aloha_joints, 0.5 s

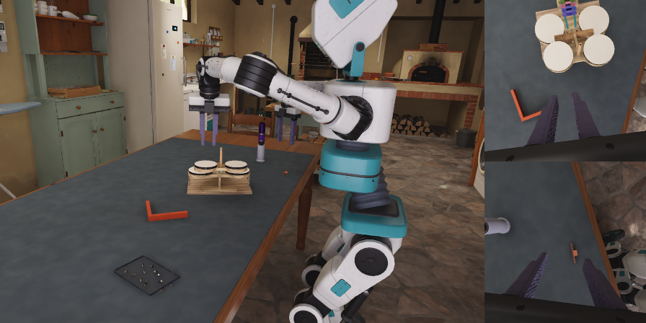R joints 120 83 -116 120 -87 93 -25, 353 -394 917, -1 -3 -100, -87 49 -1, 68. L joints 119 41 -108 93 115 -77 163, 509 160 1018, 11 -21 -97, -91 -41 -1, 27. Torso joints 324. Base. Camera 24 1240 1311, 30 -91 -29, -94 -33 4
[2.072, 0.708, -1.891, 1.625, 2.002, -1.341, 2.840, 0.21, 2.087, 1.457, -2.025, 2.096, -1.511, 1.619, -0.429, 0.53, 0.324, 0.000, 0.000, 0.000]

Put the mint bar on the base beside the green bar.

[2.059, 0.913, -1.989, 1.728, 1.883, -1.431, 2.737, 0.21, 1.997, 1.461, -2.033, 2.141, -1.571, 1.541, -1.004, 0.59, 0.325, 0.000, 0.000, 0.000]
